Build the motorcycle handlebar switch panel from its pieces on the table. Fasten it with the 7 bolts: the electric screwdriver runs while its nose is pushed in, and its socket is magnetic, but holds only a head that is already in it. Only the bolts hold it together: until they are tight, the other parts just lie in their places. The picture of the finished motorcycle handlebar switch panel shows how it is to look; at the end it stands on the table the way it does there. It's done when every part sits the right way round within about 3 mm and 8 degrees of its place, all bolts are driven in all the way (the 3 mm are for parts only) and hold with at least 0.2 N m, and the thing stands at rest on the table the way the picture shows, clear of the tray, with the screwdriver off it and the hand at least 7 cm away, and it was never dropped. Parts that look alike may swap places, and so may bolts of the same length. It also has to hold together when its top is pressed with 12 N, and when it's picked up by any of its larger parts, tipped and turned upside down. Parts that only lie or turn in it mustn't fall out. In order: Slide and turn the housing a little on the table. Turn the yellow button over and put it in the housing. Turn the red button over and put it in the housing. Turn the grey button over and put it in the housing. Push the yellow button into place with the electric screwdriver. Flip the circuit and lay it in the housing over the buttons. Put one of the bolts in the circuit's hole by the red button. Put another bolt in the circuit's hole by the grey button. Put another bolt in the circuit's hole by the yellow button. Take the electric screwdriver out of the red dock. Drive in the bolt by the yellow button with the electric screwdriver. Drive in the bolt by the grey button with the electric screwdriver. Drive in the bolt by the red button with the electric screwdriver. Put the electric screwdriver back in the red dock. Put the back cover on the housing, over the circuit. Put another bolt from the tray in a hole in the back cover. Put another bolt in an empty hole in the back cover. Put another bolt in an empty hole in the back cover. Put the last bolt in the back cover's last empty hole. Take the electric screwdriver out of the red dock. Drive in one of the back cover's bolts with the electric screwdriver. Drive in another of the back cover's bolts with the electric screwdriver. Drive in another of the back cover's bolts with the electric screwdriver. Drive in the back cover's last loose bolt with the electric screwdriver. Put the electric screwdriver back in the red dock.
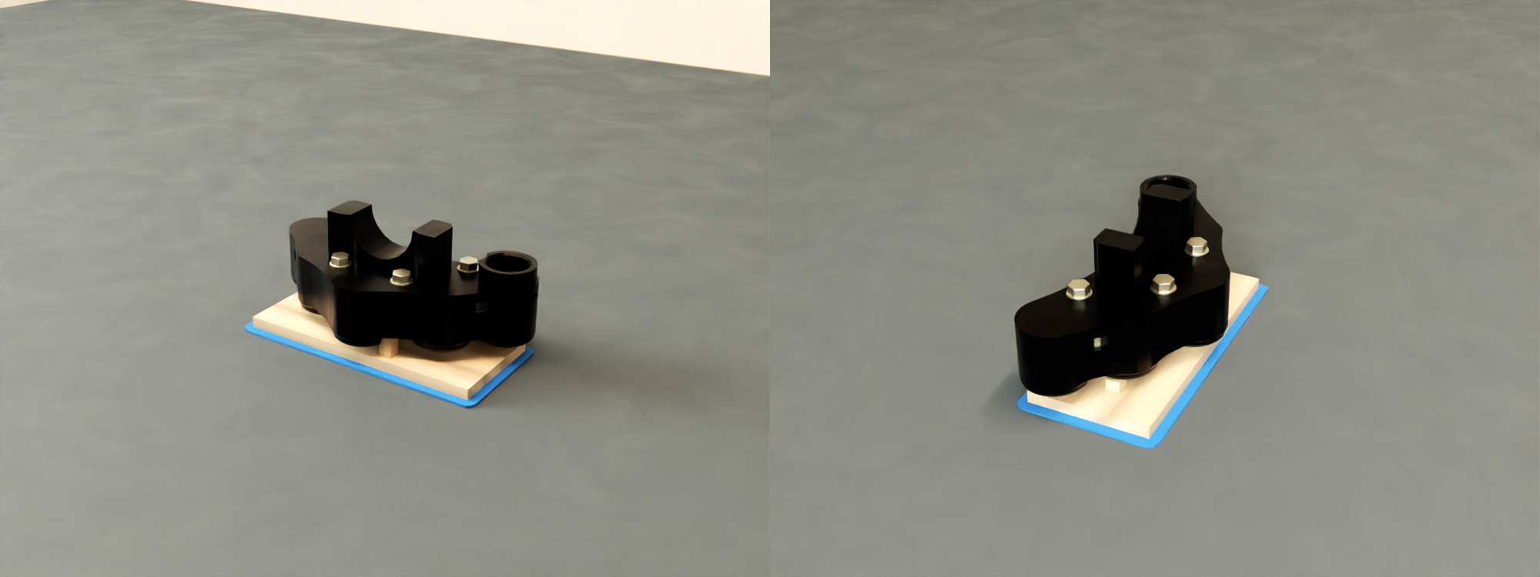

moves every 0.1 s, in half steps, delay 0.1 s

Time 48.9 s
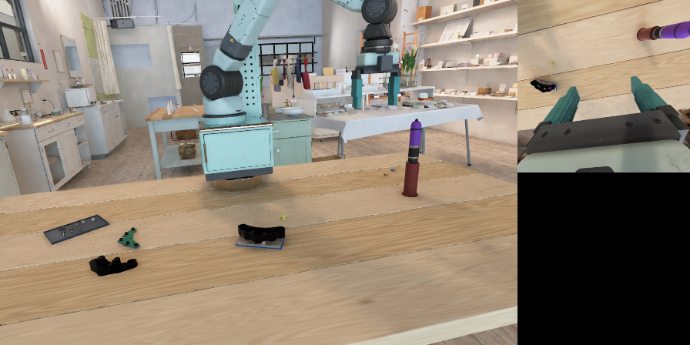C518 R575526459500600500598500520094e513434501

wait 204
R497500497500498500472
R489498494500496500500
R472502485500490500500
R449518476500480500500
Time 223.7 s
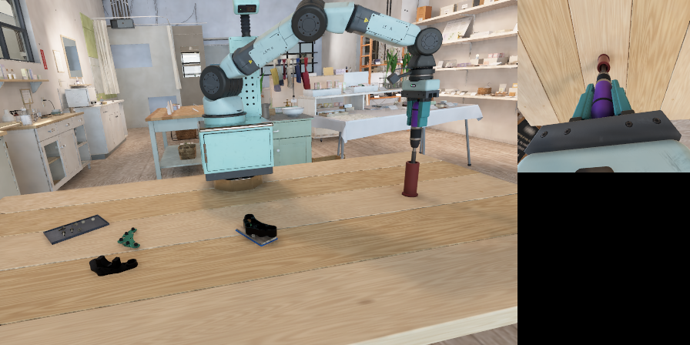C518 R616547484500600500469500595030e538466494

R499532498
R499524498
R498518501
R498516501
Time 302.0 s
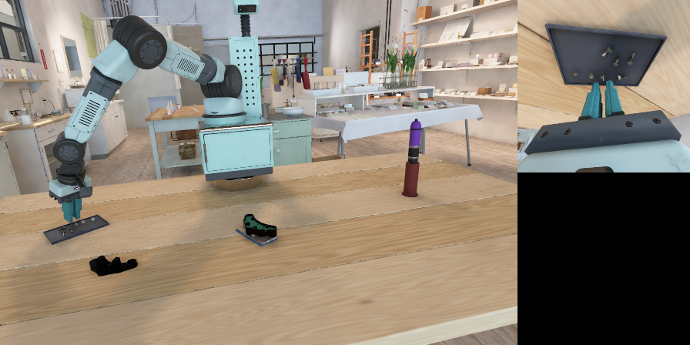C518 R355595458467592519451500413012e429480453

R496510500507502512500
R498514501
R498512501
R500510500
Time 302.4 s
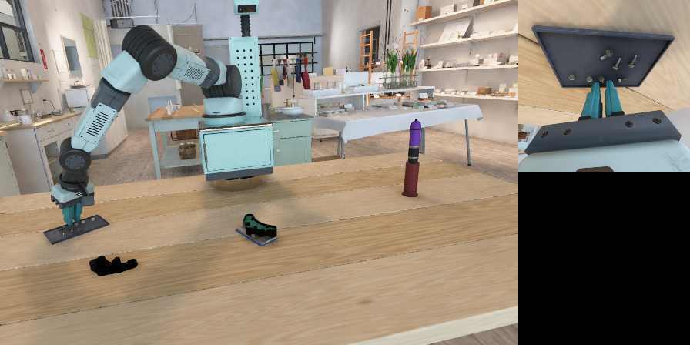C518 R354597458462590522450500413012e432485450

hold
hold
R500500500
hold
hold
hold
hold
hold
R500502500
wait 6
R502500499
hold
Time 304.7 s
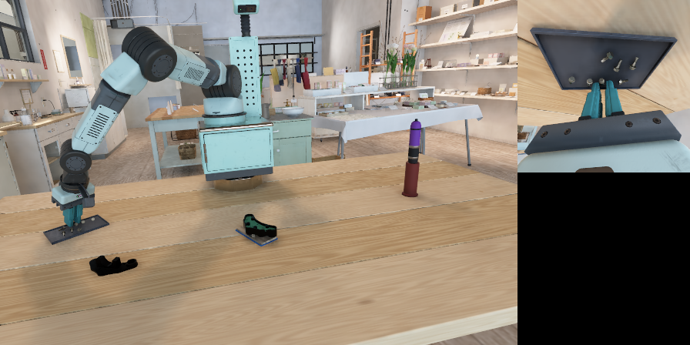C518 R354598458462590522450500413012e432486450

hold
R500500500501500502497
hold
R502500499500500500507
R500500500
hold
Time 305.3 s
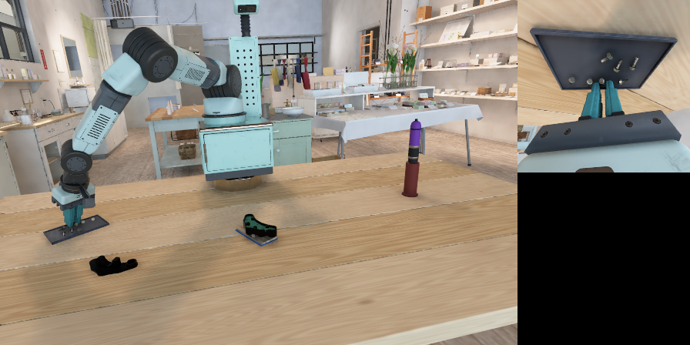C518 R354598458462590522450500414012e433486450

hold
R500500500500500500497
hold
hold
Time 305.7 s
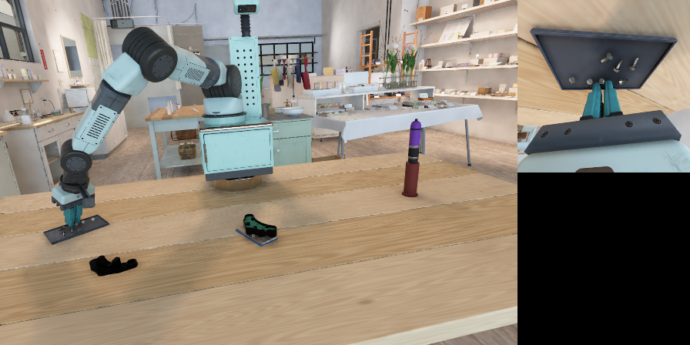C518 R354598458462590522450500413007e433486450

hold
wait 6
R500496500
R502486499500496500500
R506480498498488501500
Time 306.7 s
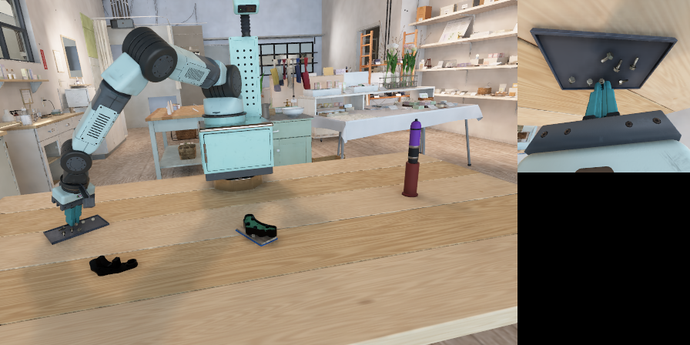C518 R354597458462590522450500413003e433485450

R511486495500470500500
R517494493500454500500
R518498490500448500500
R520498490500448500500
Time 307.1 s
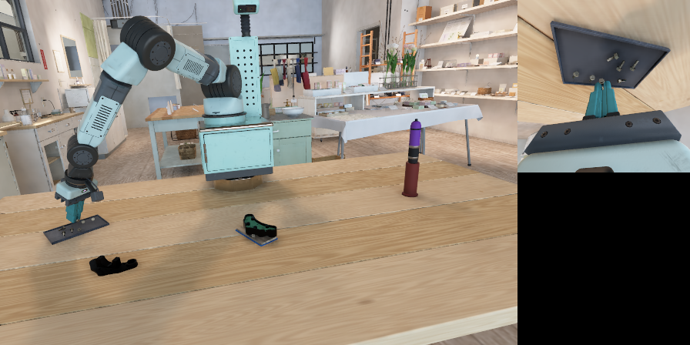C518 R357595456458590512472500404003e429475455

R520498490500452500500
R518500490500456500500
R516500491500460500500
R514500492499464498500
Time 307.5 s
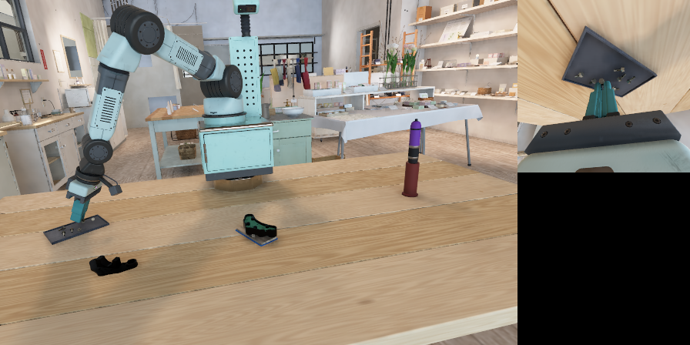C518 R360595454456590498506500400003e421468462

R514500492499468498500
R513502495500472500500
R511504495500478500500
R507506497498484501500
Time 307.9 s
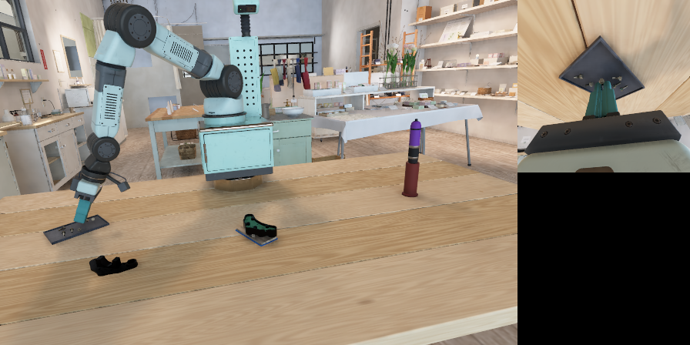C518 R363595453457590488528500404003e416466467

R504510498500490500500
R503514501
R500512500500498500500
R498508501
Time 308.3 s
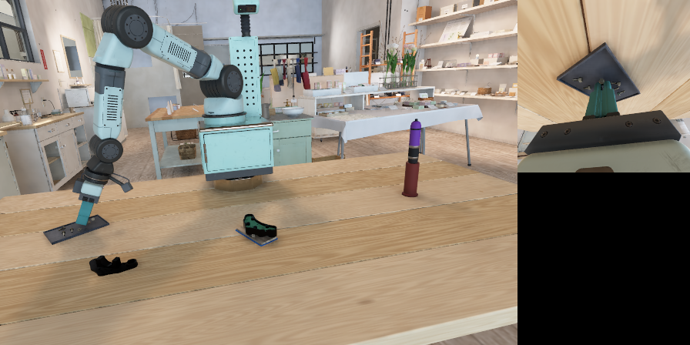C518 R364597453458590485534500406003e414467467

hold
hold
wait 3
R500500500500500500509
hold
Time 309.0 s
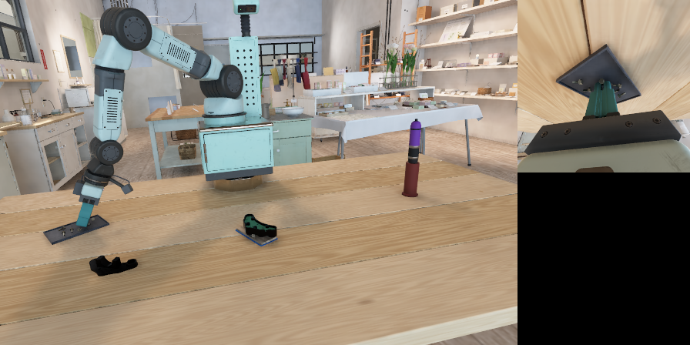C518 R364598453458590485534500406003e414468467

hold
hold
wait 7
R502490499501500497500
R502480499502500495504
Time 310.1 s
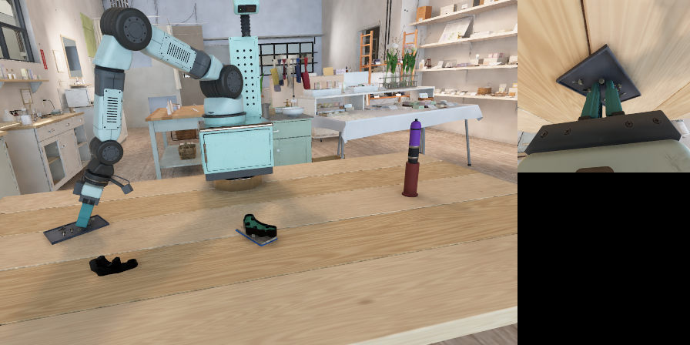C518 R364597453459590485534500406012e414467467

R503480501507500480500
R505486502514500462500
R503492503519500451500
R505494502521500450500
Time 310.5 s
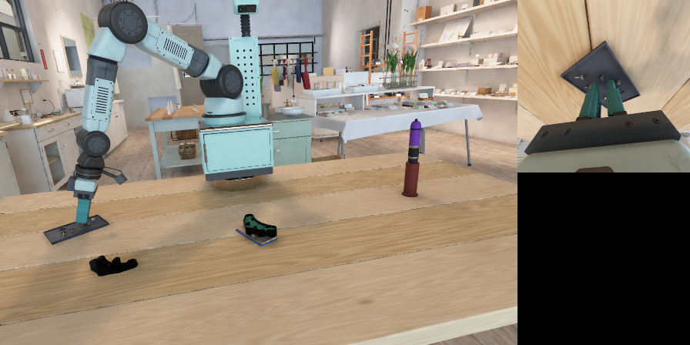C518 R365594453480598493534500406016e407463476

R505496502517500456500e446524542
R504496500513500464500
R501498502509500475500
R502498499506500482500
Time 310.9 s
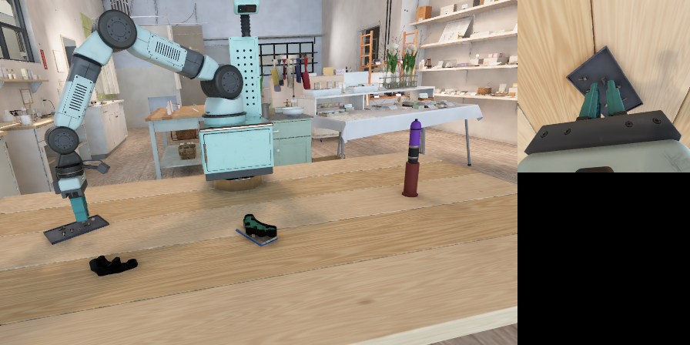C518 R366593453506600503534501406016e398468482

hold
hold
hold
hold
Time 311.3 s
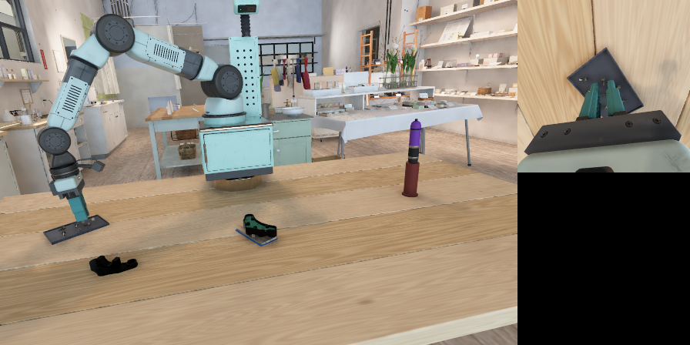C518 R366593453510599504534500406016e397469483

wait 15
R508504503
R518510508
R525514509
R526516511
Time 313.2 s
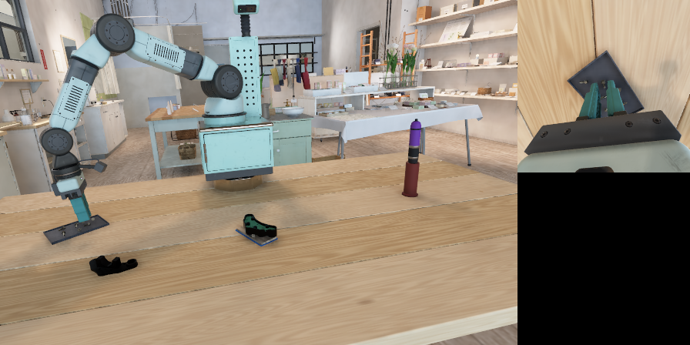C518 R368595454509599504534500406016e398469482

R518518508
R509518507
R503514501
R500510500
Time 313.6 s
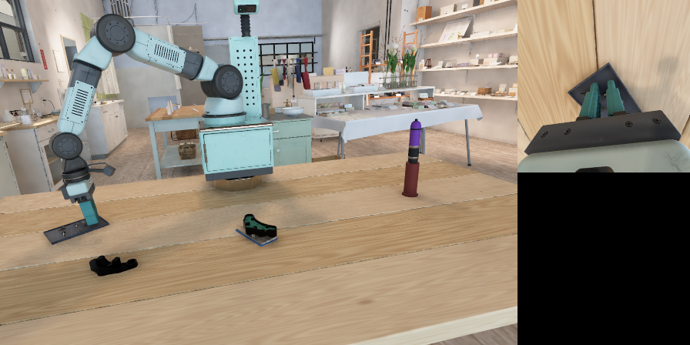C518 R371598456509599504534500406016e398470482

R502506499
hold
hold
hold
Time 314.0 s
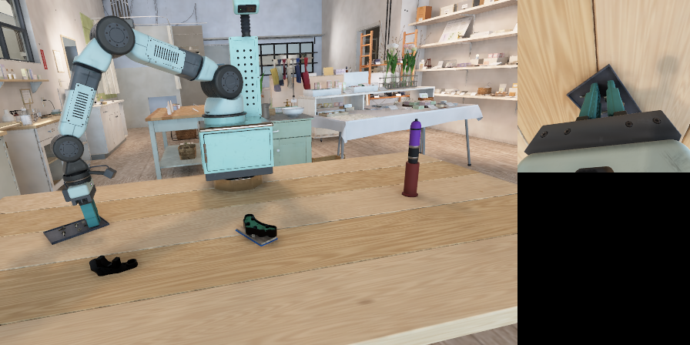C518 R372599456509599504534500406016e398471481

hold
hold
R500500500500498500493
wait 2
R500500500500500500497
hold
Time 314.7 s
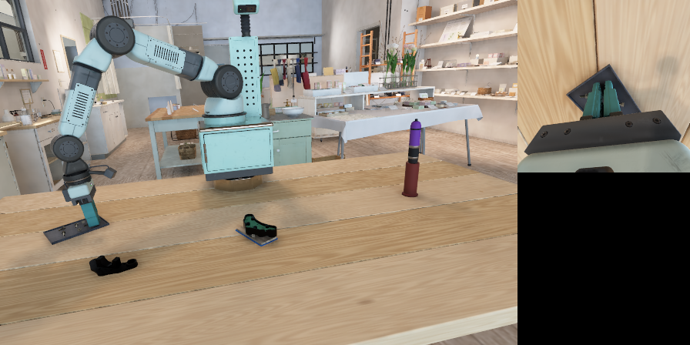C518 R372599455509599504535500406007e398471481

R500500500500500500497
hold
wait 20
R502490499
R506478500501500497500
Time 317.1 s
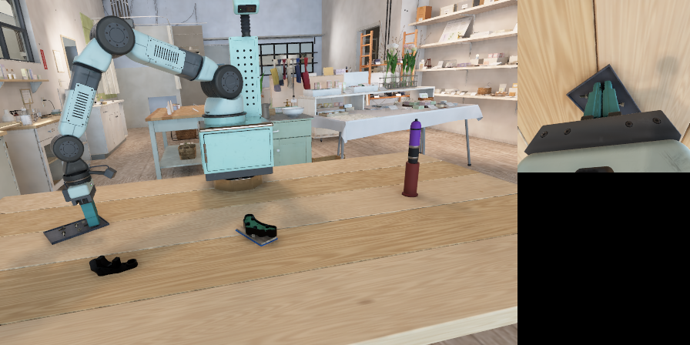C518 R372599455509599504535500406007e398470481

R531466496504502488500
R563460491508504477500
R592462488513506469500
R608468488514506462500
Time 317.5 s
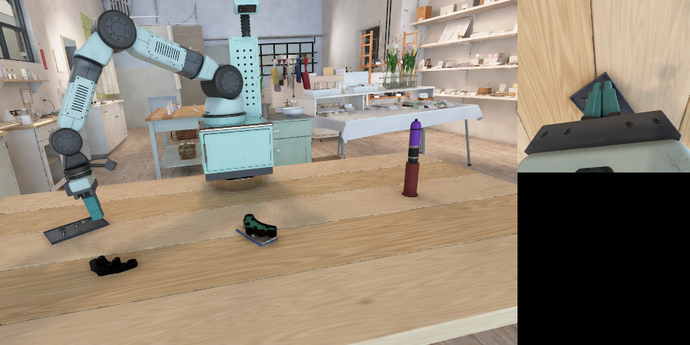C518 R383591454523597508532500405007e401466481

R615470485514506460500
R618470481513506458500
R622470480515506457500
R618472481513506458500
